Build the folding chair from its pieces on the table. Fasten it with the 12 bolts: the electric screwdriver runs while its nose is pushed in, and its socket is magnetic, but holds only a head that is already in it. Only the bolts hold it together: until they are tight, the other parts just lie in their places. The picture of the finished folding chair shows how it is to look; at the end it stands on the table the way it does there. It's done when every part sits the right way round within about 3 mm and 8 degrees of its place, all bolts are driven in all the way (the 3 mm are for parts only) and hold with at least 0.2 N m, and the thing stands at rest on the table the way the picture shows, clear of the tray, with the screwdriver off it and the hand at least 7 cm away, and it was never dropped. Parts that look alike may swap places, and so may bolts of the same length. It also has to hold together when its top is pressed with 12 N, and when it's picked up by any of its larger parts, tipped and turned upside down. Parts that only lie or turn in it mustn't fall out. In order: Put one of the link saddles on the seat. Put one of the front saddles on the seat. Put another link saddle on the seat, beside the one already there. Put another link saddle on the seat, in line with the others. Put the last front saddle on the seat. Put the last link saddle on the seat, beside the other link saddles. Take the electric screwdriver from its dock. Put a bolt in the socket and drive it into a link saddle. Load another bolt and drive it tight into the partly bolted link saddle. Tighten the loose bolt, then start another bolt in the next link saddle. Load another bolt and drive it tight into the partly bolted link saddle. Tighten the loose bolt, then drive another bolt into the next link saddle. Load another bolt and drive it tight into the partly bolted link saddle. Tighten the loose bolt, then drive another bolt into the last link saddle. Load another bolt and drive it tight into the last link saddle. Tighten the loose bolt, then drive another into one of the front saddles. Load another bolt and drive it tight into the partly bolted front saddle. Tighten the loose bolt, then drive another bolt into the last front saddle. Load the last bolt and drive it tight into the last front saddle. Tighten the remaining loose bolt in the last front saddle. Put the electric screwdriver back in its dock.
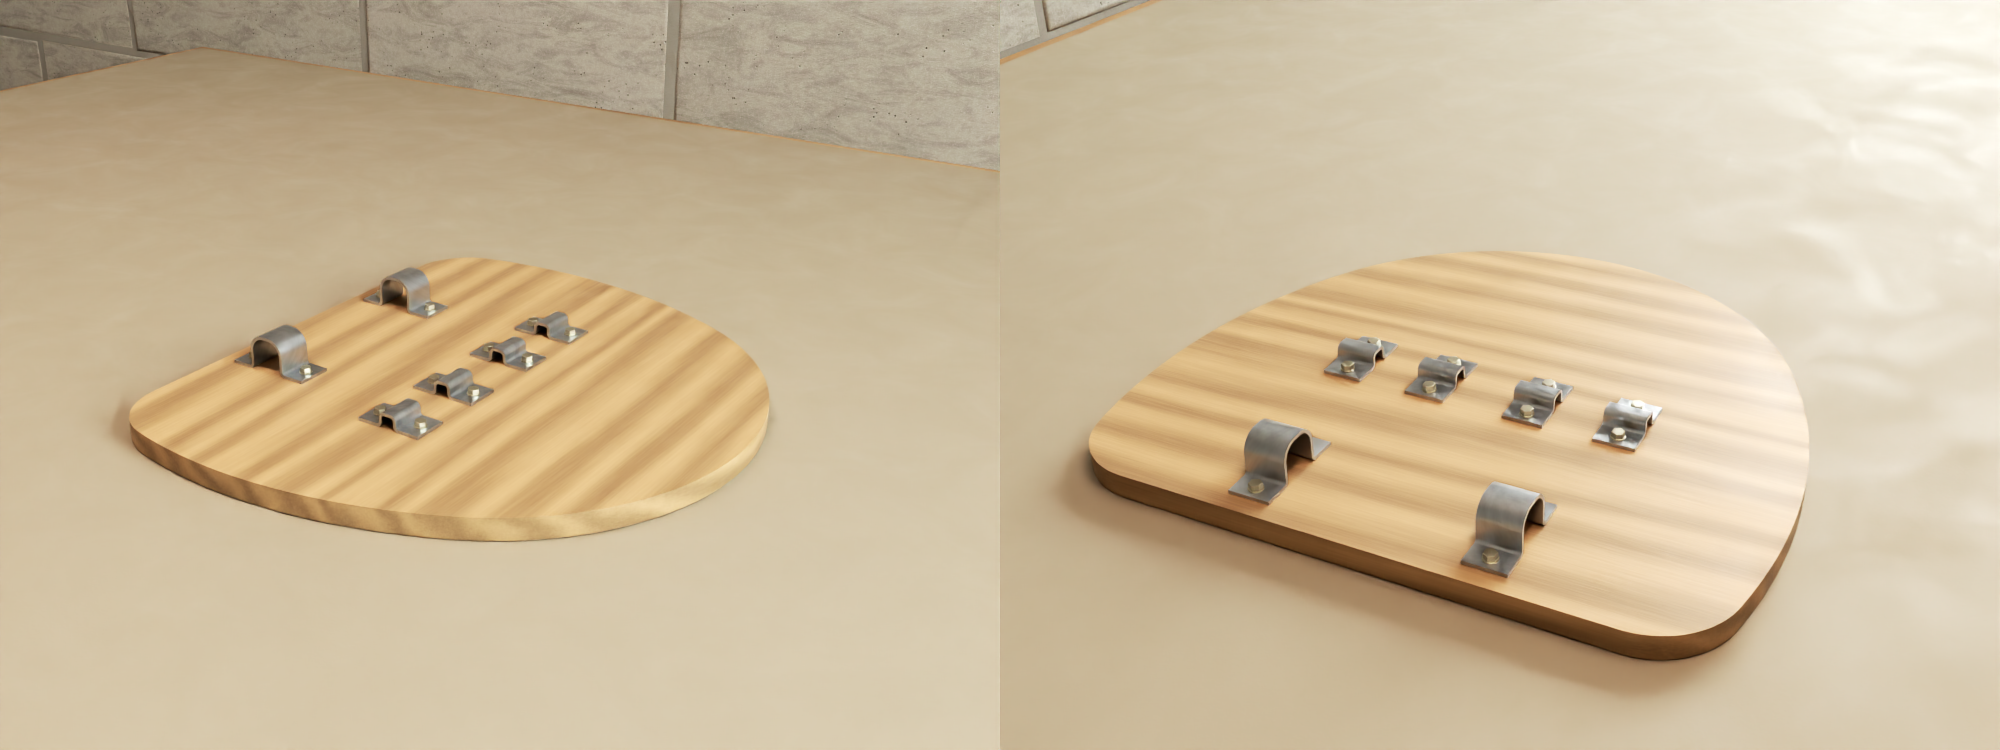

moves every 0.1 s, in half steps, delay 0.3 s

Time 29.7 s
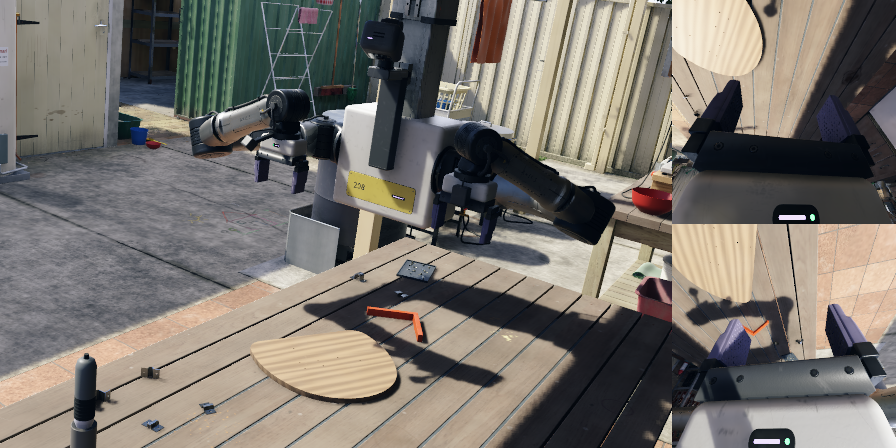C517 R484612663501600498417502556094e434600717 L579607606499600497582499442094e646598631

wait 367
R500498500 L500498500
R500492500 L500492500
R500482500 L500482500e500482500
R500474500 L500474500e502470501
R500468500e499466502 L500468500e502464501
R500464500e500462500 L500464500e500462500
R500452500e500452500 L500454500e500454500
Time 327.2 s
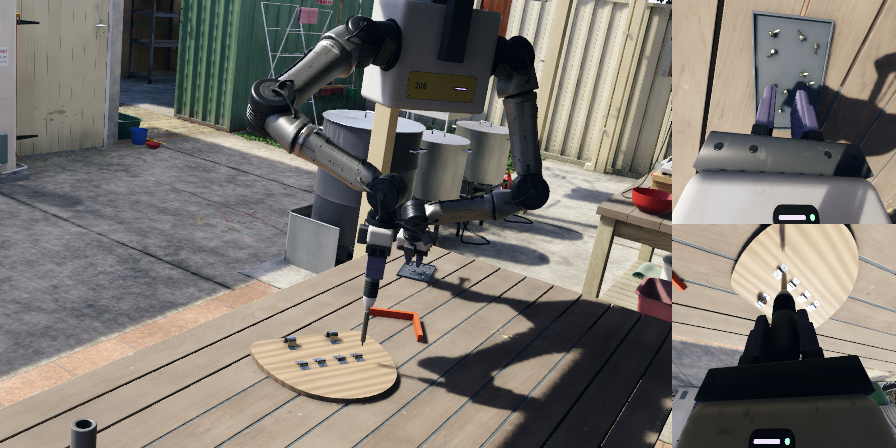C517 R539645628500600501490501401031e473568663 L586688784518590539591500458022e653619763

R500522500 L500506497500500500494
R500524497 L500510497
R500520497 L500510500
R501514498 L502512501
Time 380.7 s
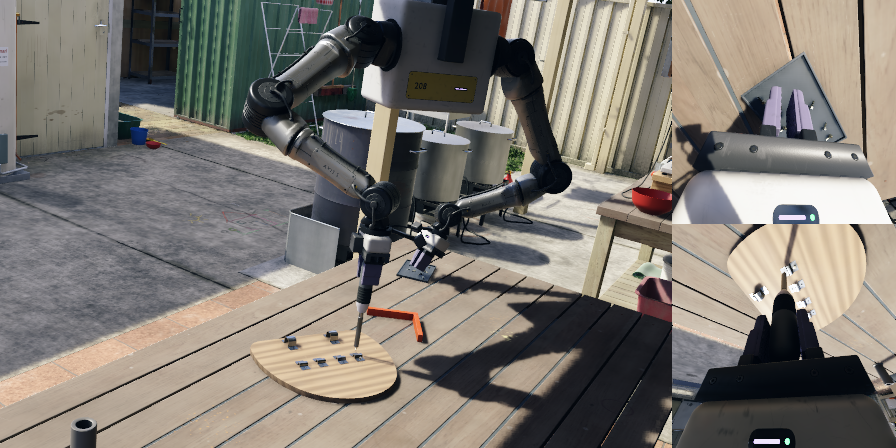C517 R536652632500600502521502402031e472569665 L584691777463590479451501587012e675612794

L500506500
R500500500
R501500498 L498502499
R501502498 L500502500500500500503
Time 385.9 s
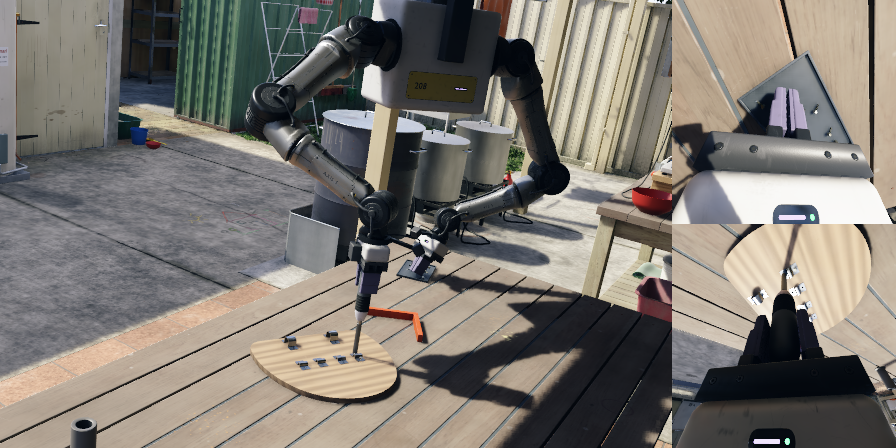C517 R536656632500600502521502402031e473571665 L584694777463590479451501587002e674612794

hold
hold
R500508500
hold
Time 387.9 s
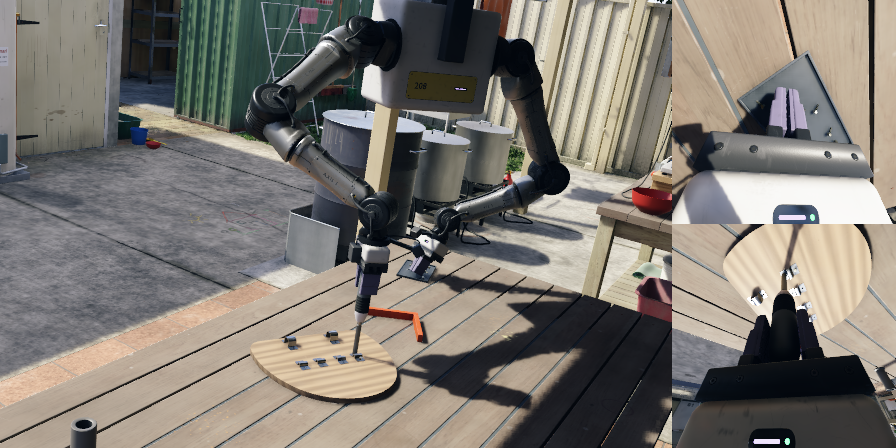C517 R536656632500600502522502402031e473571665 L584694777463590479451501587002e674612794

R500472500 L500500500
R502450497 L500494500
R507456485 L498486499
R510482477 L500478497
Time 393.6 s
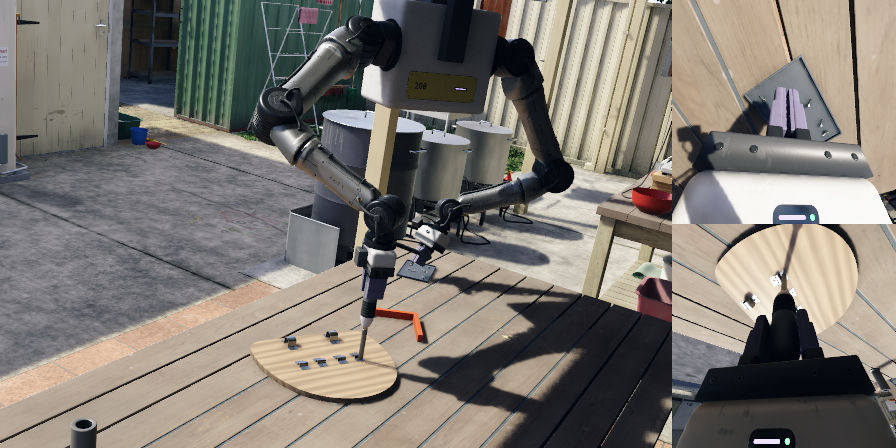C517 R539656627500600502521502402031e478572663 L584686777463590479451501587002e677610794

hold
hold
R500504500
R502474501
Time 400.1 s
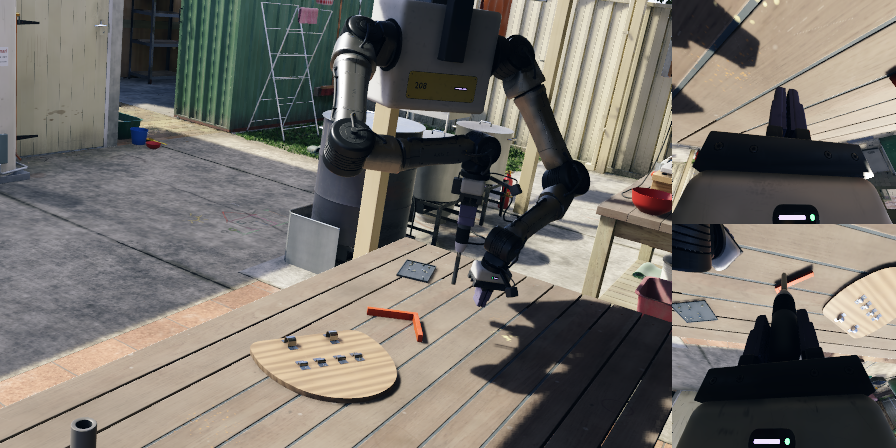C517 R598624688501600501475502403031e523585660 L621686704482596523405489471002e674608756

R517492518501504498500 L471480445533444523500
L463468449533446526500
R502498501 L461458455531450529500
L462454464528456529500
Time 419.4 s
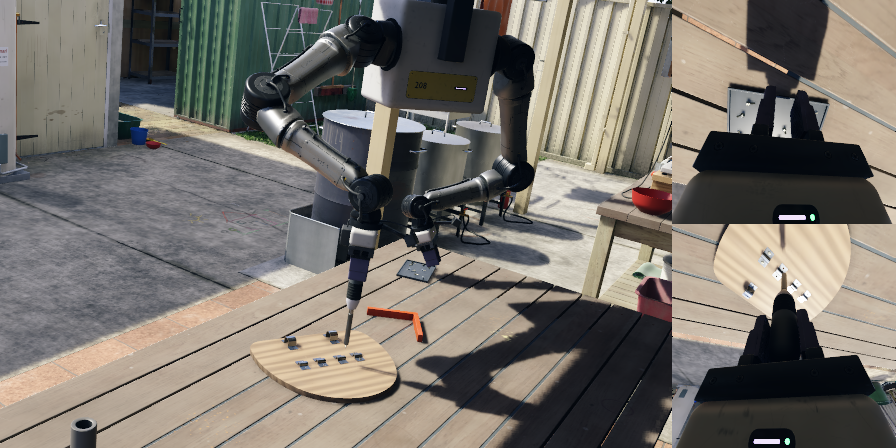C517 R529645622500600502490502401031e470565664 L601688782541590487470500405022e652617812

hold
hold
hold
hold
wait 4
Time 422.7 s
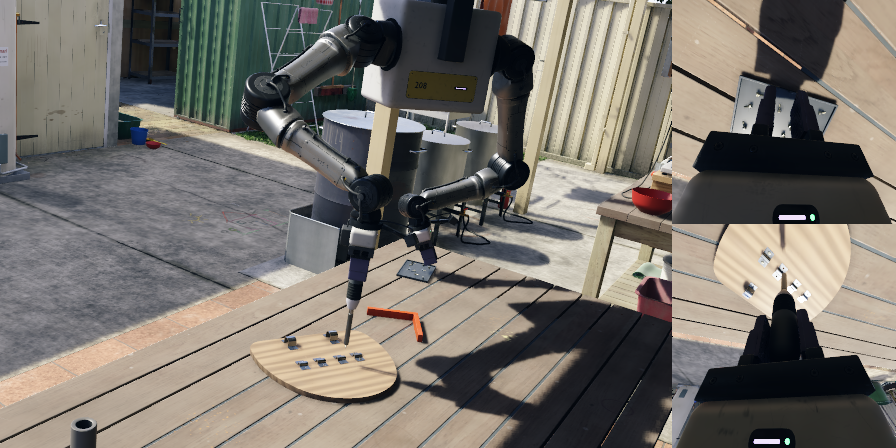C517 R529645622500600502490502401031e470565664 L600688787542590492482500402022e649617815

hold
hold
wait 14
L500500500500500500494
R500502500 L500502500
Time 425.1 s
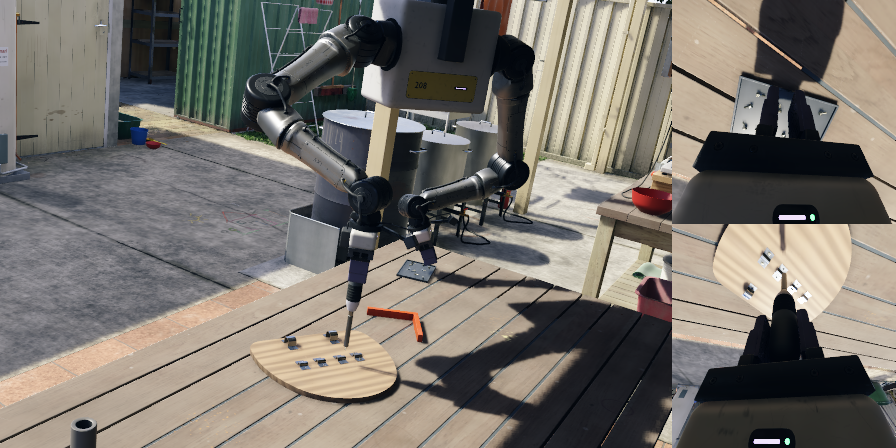C517 R529647622500600502490502401031e471567665 L600689787542590492482500402012e649617815

R500508500 L501512498
R498504499 L501510498
R500502500 L500510500500500500503
R500502500 L499508502500500500503
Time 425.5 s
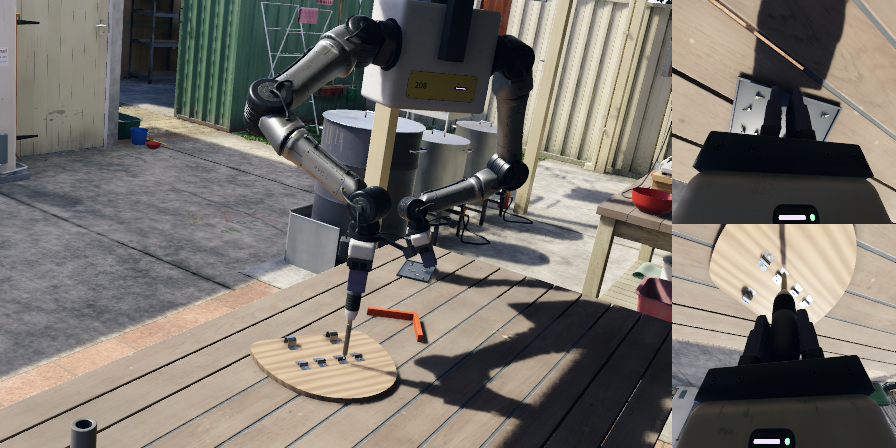C517 R529652622500600502490502401031e472569665 L600691787542590492482500402010e648617815

L500506500500500500503
R500500500 L500504500500500500496
R500500500 L500504500
R500502500 L500504500
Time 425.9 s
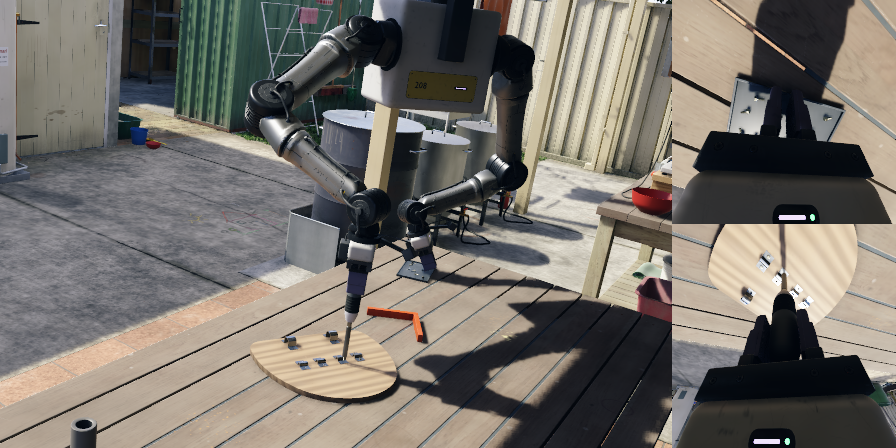C517 R529653622500600502490502401031e472569665 L600693787542590492482500402013e647618814

hold
R498500499 L501502498
R498500499
hold
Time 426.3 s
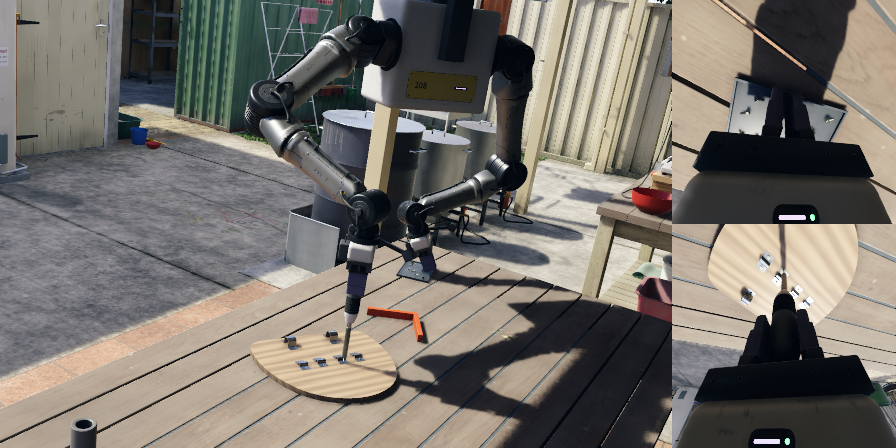C517 R529653622500600502490502401031e473570665 L600694787542590493482500402008e647618814

L501502498
L501504498500500500497
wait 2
L501504498498500499504
L501504498498500499504
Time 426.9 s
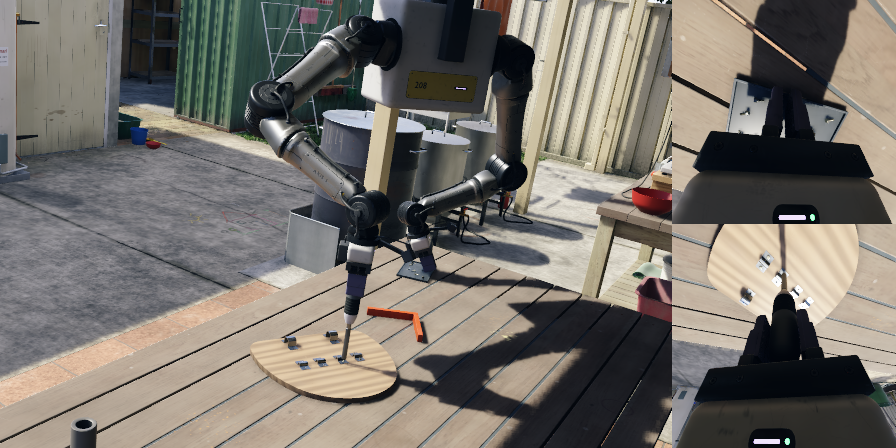C517 R529653622500600502490502401031e473570665 L600694787542590493482501402008e647618814

L501504498500500500504
hold
hold
hold
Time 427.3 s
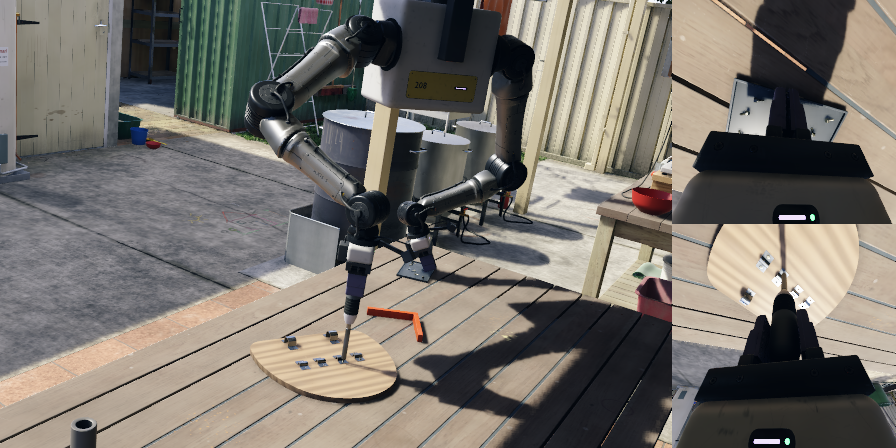C517 R529654622500600502490502401031e473570665 L600694787542590492482500402003e647618814

hold
R498498499
hold
hold
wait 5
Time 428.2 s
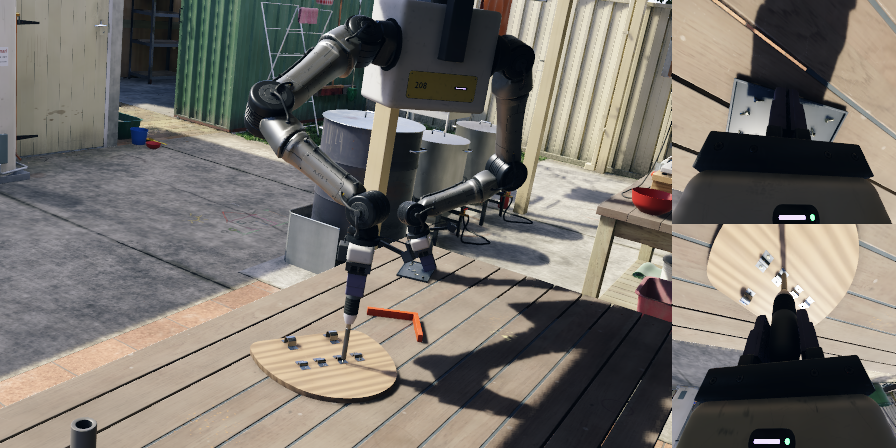C517 R529654622500600502490502401031e472570665 L600694787542590493482500402002e647618814

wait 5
L501502498
R501500498 L501500498
R501504498 L500496500
R503506500 L500486500
R500508500 L499476502
R500506500 L499472502
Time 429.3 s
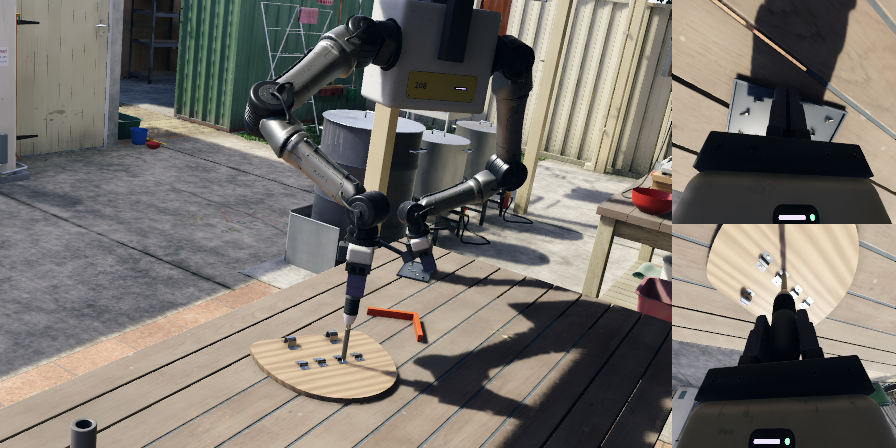C517 R529654622500600502490502401031e473570665 L600694786542590492482500402002e647618814

R500508500 L499474502
L499480502
L500486500
hold
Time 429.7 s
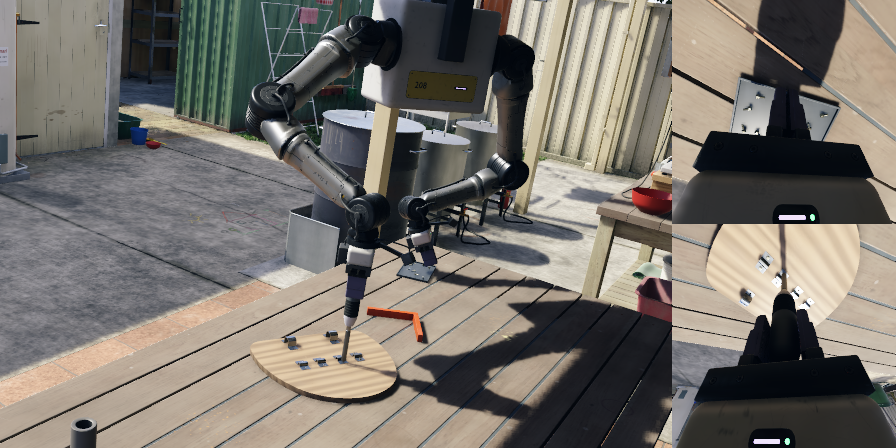C517 R529655622500600502490502401031e473570665 L600688787542590492482500402002e649617816

L502498501
hold
hold
hold
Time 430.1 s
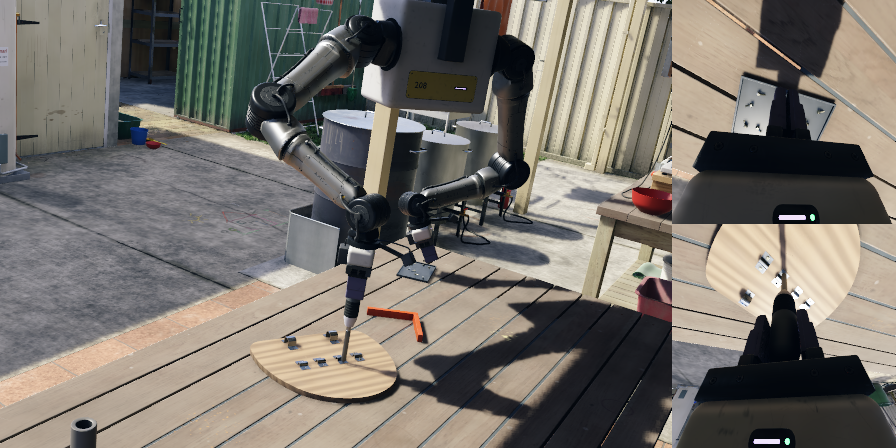C517 R529655622500600502490502401031e474571665 L600686787542590492482500402002e650616816

hold
hold
hold
hold
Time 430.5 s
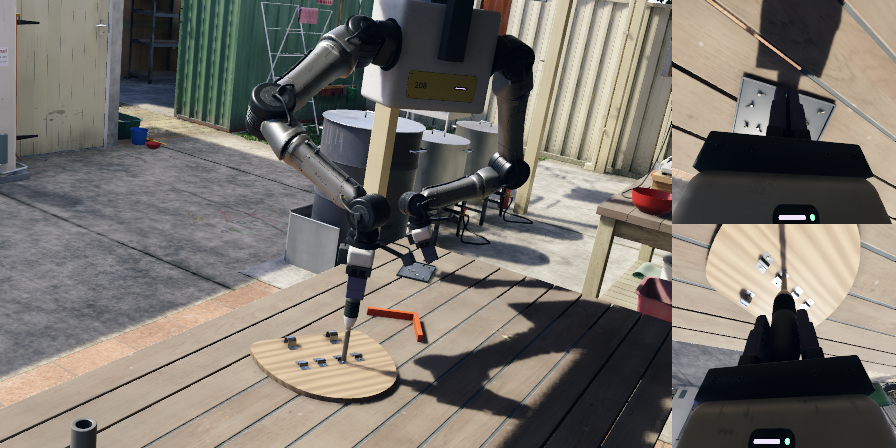C517 R529655622500600502490502401031e474571665 L600686787542590492482500402002e650616816

R500498500
R500468500e488480496
R500444500
R498442499
R497462500
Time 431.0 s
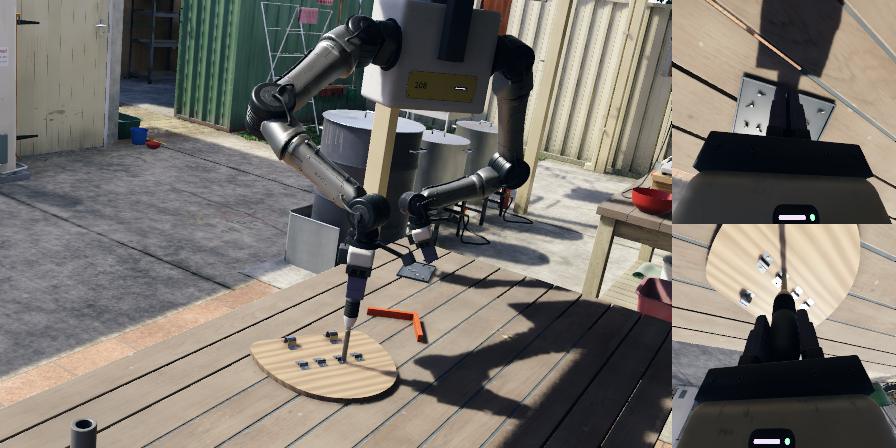C517 R529654622500600502490502401031e473569664 L600686787542590492482500402002e650617816

hold
R500494500
hold
hold
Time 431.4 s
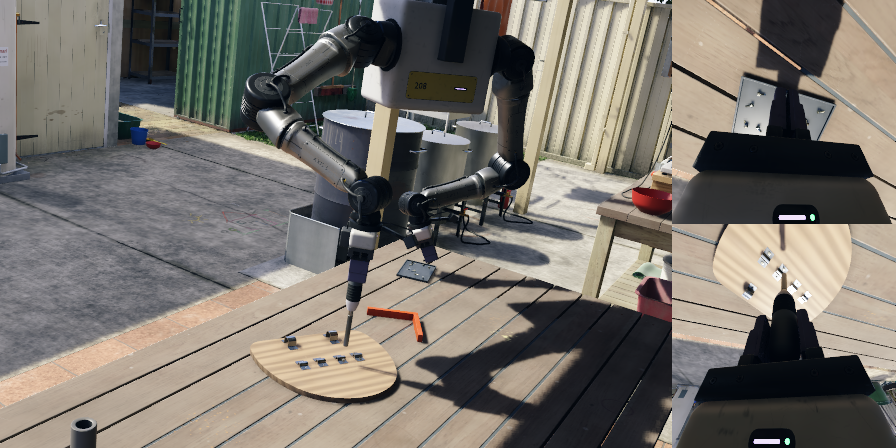C517 R529645622500600502490501401031e470565664 L600686787542590492482500402002e650617816

hold
hold
hold
hold
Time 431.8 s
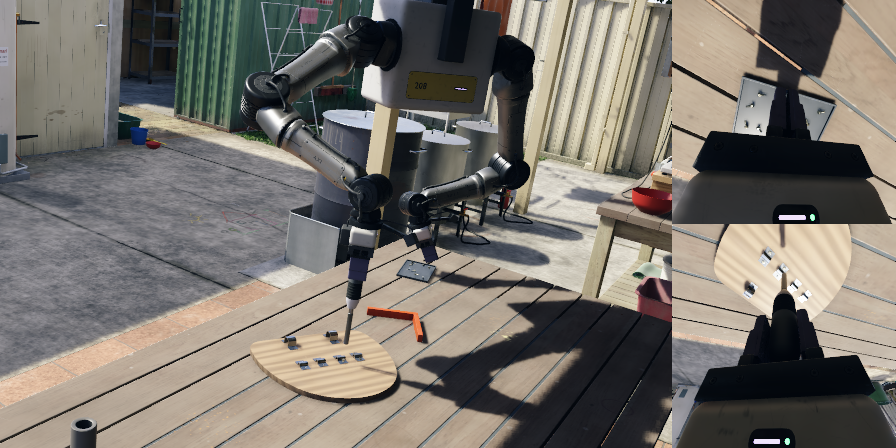C517 R529645622500600502490502401031e470565664 L600686787542590492482500402002e650617816

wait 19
R506496505 L500498493500500503500
R516494515500502500500 L501496478502500507500
R533490530500506500500 L504494458506502512500
R550484546500508500500 L507492435510504520500
R565480560500508500500 L510490414513504530500e539502452
R573476569500510500500 L510488402514504534500
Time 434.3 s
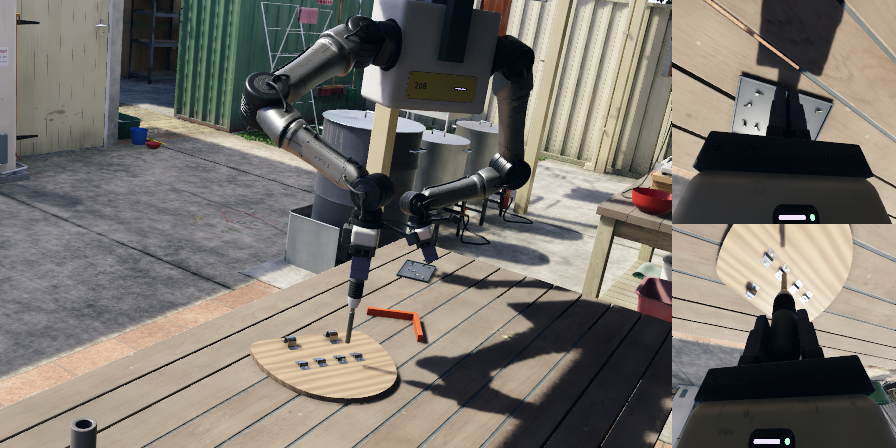C517 R532644624500600502488502401031e470566664 L600686784539592494482501402002e652617814

R575474573500512500500 L510488394513506535500
R574474574500512500500e537514485 L509490393514506538500
R577476574501512498500 L511490393514506538500
R579478571501512498500 L513486397512506537500
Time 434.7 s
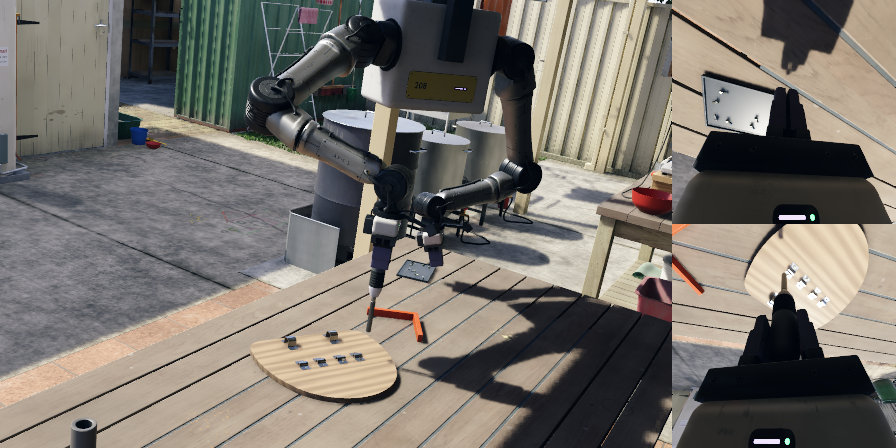C517 R546640638500600501481501402031e475568663 L602684765519598502478506403002e660617803

R580480574500510500500 L512484399511506539500
R580476574500510500500 L509484399512506540500
R579474571501512498500 L510484394511504539500
R576472568501512498500 L509482393511504539500
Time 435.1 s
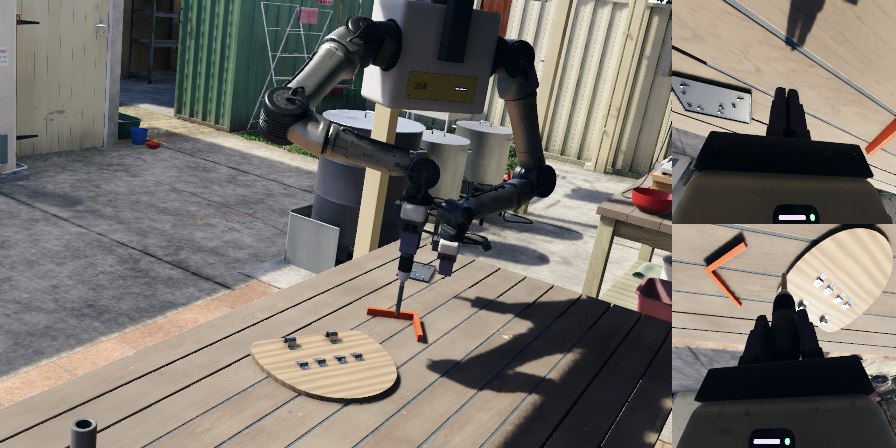C517 R562635654500600501472501404031e486574660 L605682743492599511471508405002e666617789

R577474571500512500500e583522493 L509482396511506539500
R577476574500512500500 L509482396508506539500
R576476576500510500500 L509482396508504539500
R577476577501510498500 L509482396508504539500
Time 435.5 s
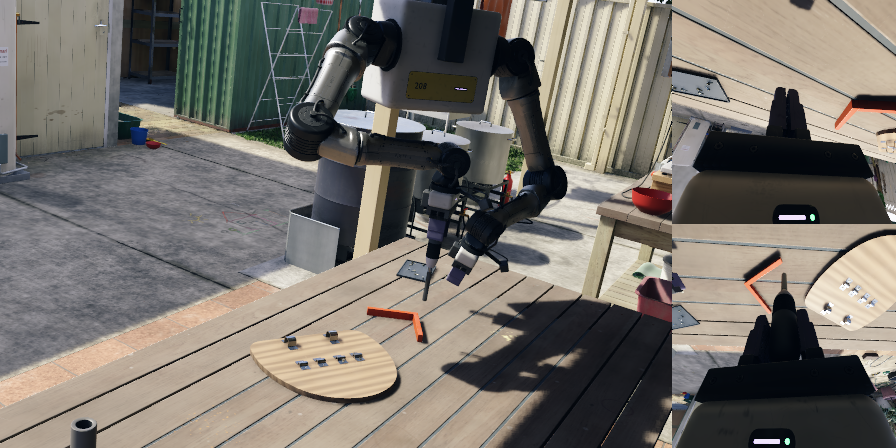C517 R579630669501600501464501407031e503579658 L607679720465591520465507407002e668615773

R577476571501510498500 L508482400508504536500
R571478565500510500500 L511484407506502532500
R557482554500508500500 L509486426505502526500
R540488540500506500500e555498507 L505490451503502520500
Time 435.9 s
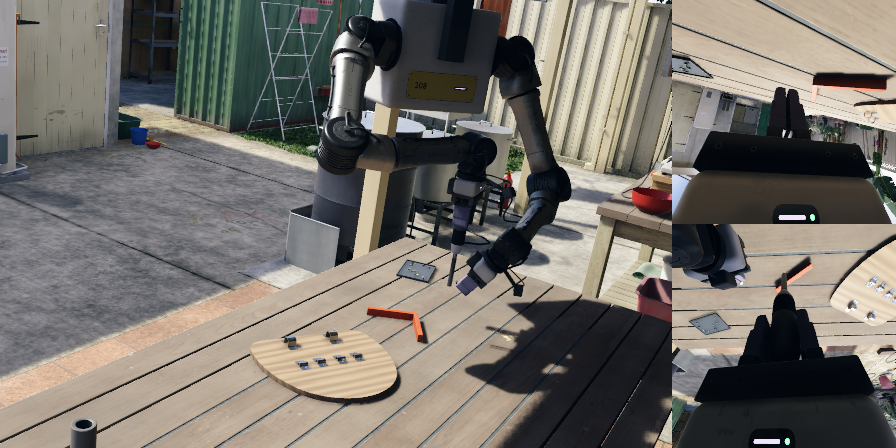C517 R596625685501600501457502410031e523585660 L608676698441576528460502408002e663613755

R520492523 L501496473500500510500
R508496509e514490495 L501498488
hold
L502500501500500500500
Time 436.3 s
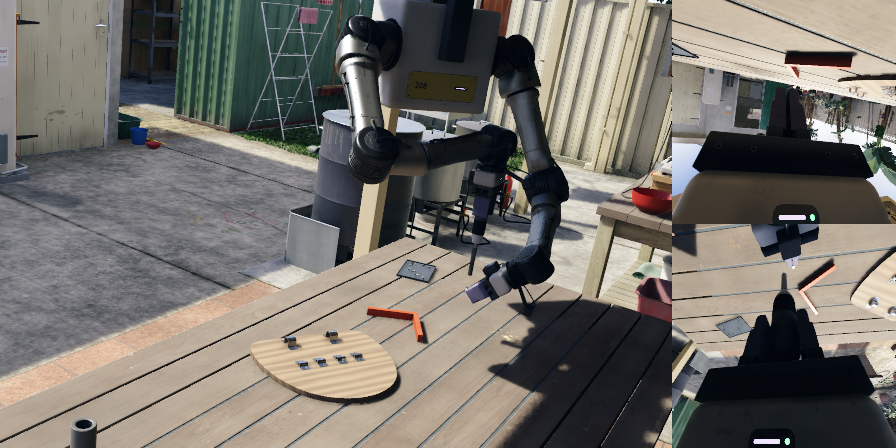C517 R607622696501600501452501412031e535586662 L610674684429563531459498409002e658611744

hold
hold
hold
hold
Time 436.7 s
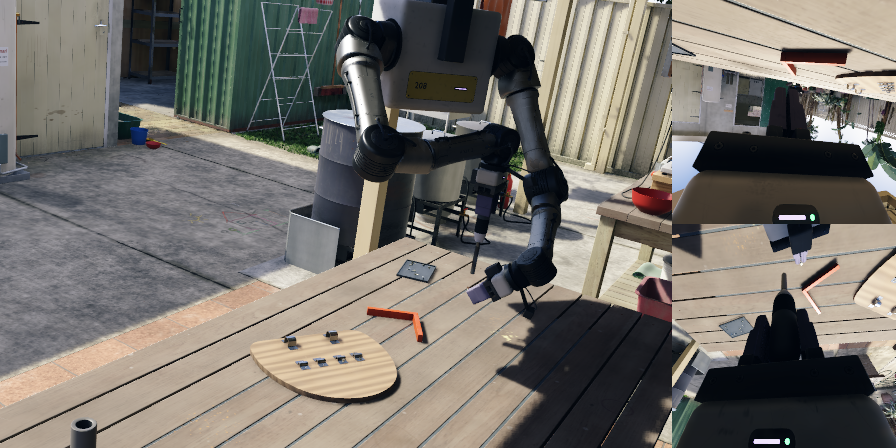C517 R607622696501600501452501412031e536585662 L610674683429563530459498409002e658611744

hold
hold
R500498500500502500500
hold
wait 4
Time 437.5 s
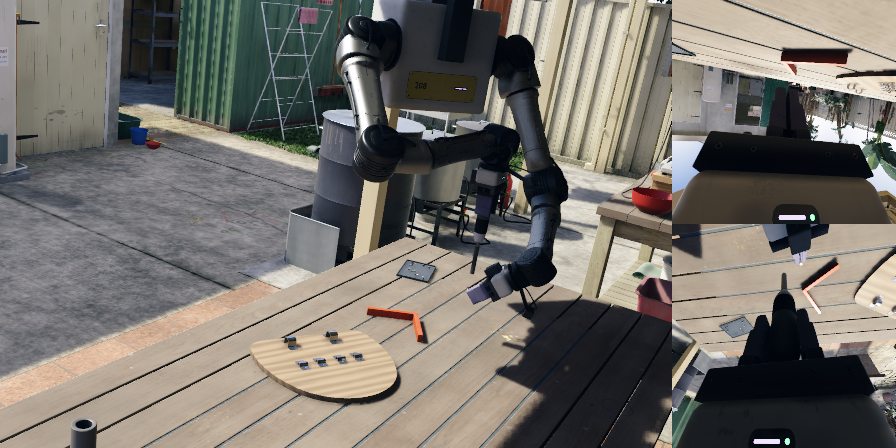C517 R607622696501600501451501413031e536585662 L610674683429563530459498409002e658611744

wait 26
R498498496
R497500490
R495502481
R492502471500502500500
R490504464
R490510467500502500500
R494512475
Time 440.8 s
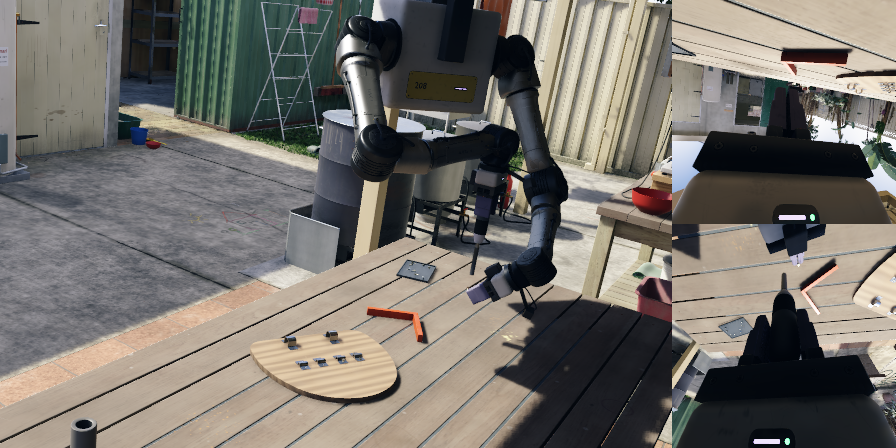C517 R606622693501600501451501413031e533584661 L610674684429563530459498409002e658611744

R495514484
R497512490
R498508496
R500504500
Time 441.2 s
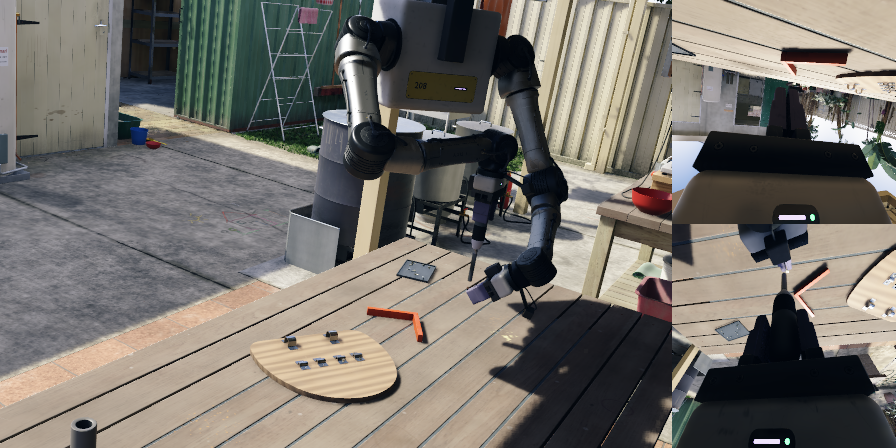C517 R604624687501600501450501413031e529584660 L610674684429563530459498409002e658611744

hold
hold
hold
hold
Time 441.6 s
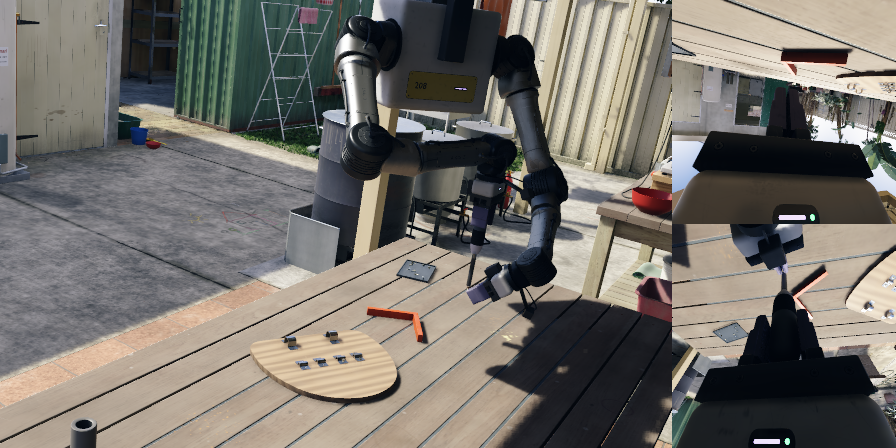C517 R604626686501600501450501413031e529585660 L610674684429563530459498409002e658611744

hold
R500500500
hold
R500502500
hold
R500500500
R500500500
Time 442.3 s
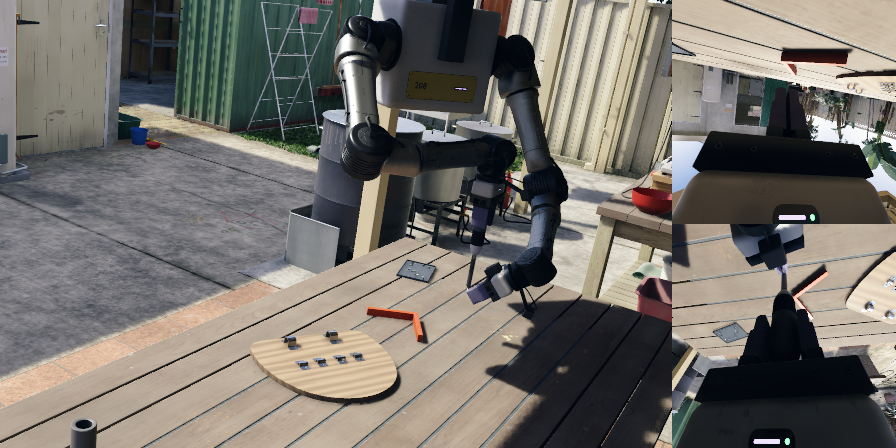C517 R604627687501600501450501413031e529585660 L610674683429563530459498409002e658611744

hold
R502500501
hold
R499500502
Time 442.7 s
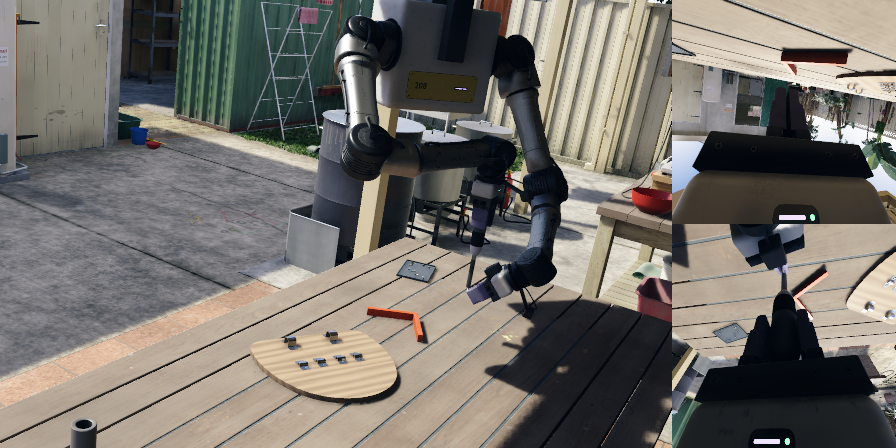C517 R604627687501600501450501413031e529585660 L610674684429563530459498409002e658611744

R497500500500484500500
R498500499500460500500
R500498500500478500500
R500498500500524500500
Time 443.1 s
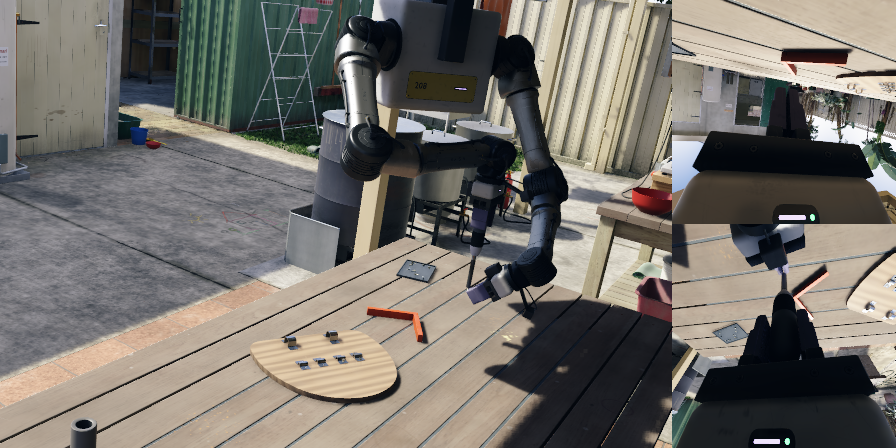C517 R604628687502600501454501411031e529585660 L610674684429563530459498409002e658611744

R500500500500554500500 L500498500500500500504
R502500501500558500500 L500500500
R502498501500524500500e502504504
R500498500500478500500
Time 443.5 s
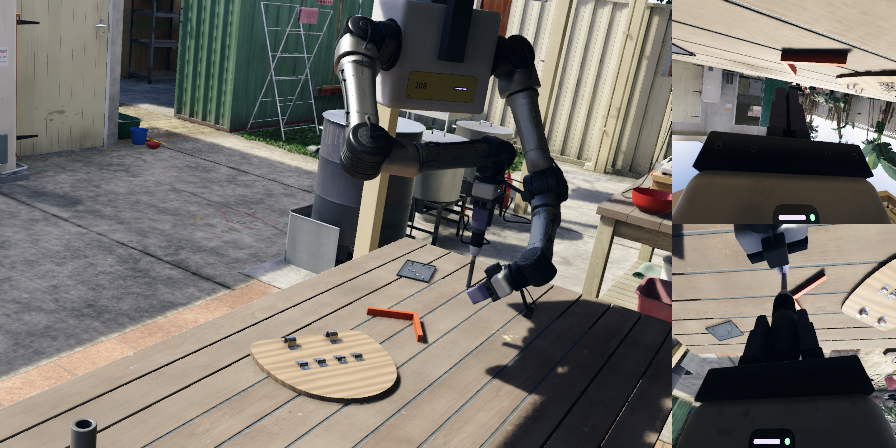C517 R604628687502600501447501415031e528586661 L610674684429563530459498409002e658611744

R500496497502466501500
R500498500502482501500
hold
hold
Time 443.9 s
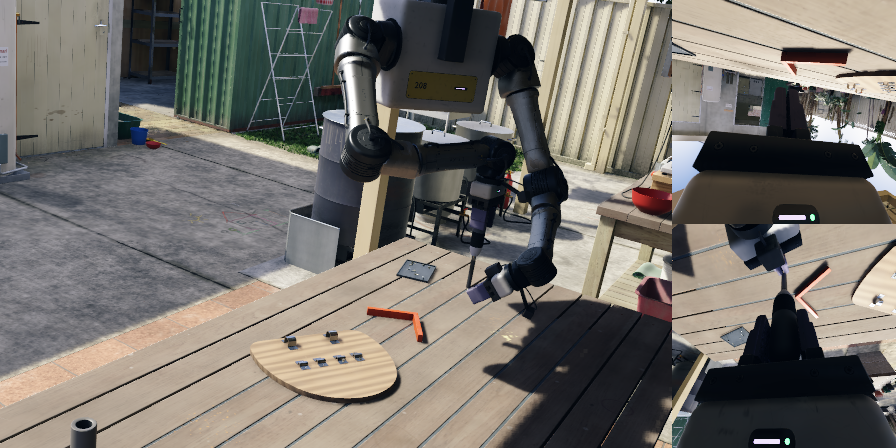C517 R604628687501600501448501415031e528585661 L610674683429563530459497409002e658611744

hold
hold
hold
hold
hold
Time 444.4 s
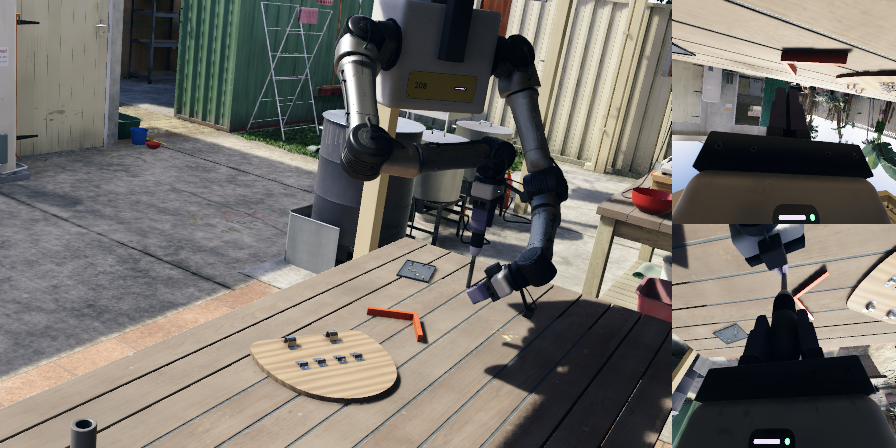C517 R604628687501600501449501414031e529585660 L610674684429563530459498409002e658611744

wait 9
L500500500500500500514
L500500500500500500510
hold
hold
hold
hold
hold
R501492498 L505500496
R500484497 L513502493
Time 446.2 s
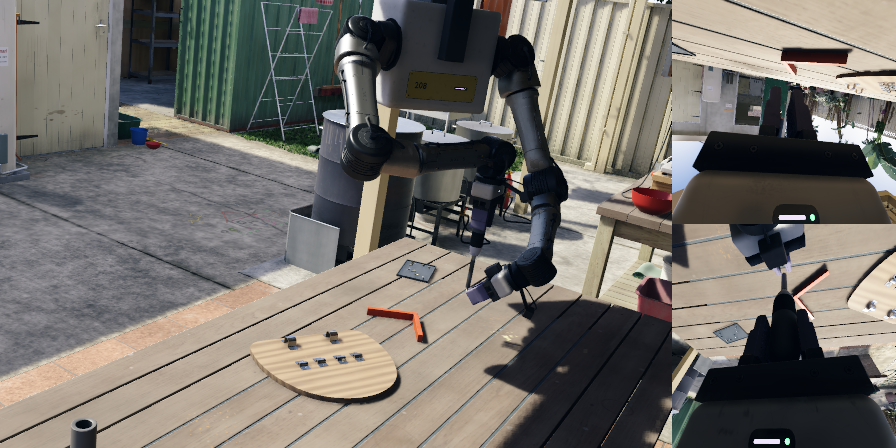C517 R604628687501600501449501414031e529585660 L610674684429563530459498409012e658611744

R490480490500498500500 L523502490
R473482479500496500500 L531502489501500498510
R452494464500492500500 L532506502502498491500
R435508450500490500500 L524510518502498484500
R423518443500488500500 L508516549504496475500
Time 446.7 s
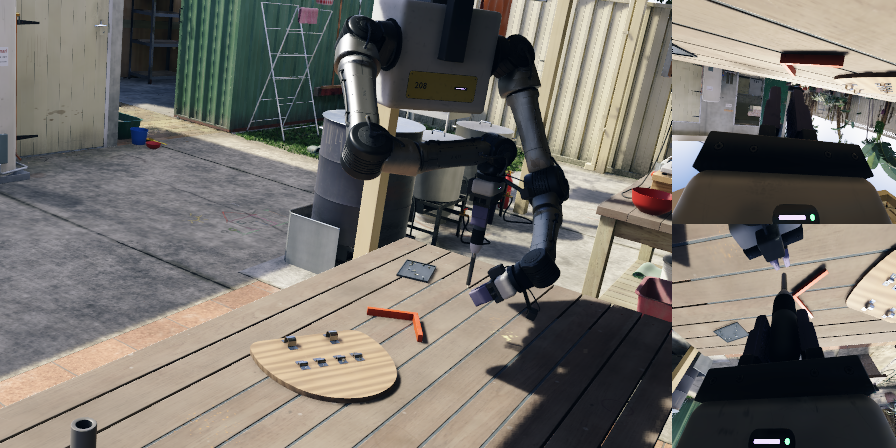C517 R603625686501600501450502413031e526583659 L613674682429563530459498409012e659610743

R418522440500486500500 L492516572504492468500
R415524437500486500500e405472495 L480518588504490462500
R414524434499486502500 L475518595503490460500
R413524433499488502500 L471518597503490460500
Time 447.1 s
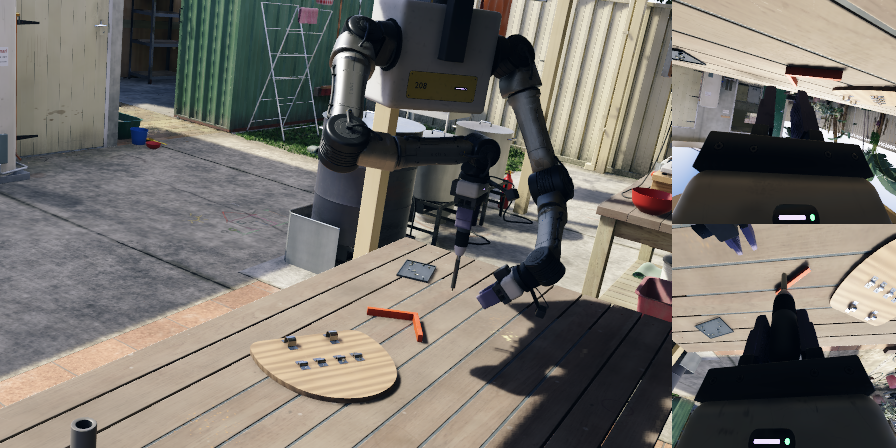C517 R588627675501600501457502410031e508580657 L617676688438572530462505408022e665611751

R416522436500488500500 L471516597502490461500
R415522437500486500500 L470516598499488462500
R414520434500486500500 L470518598499488462500
R414522434500486500500 L471518597498486460500
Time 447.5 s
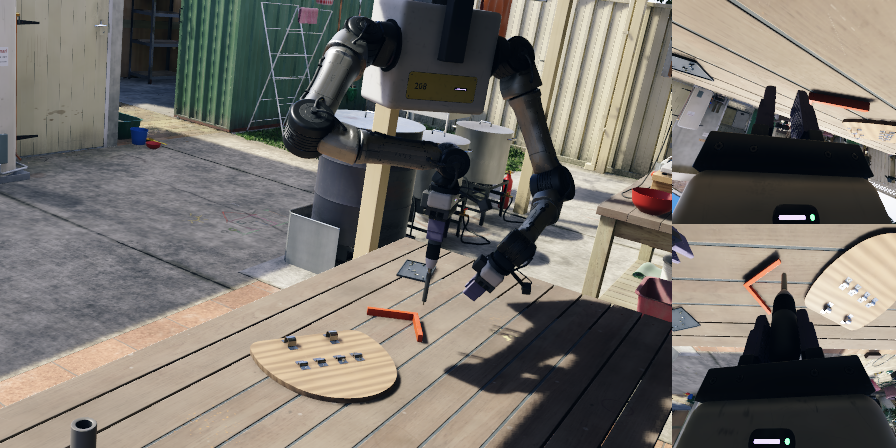C517 R570633661501600501466501406031e489574658 L612680709459587527472517405022e668614766

R413522433499488502500e442468516 L471518594496486459500
R413524433499488502500 L473516595495486461500
R414522434500486500500 L471514597495486461500
R418522440500486500500 L473508598492486461500
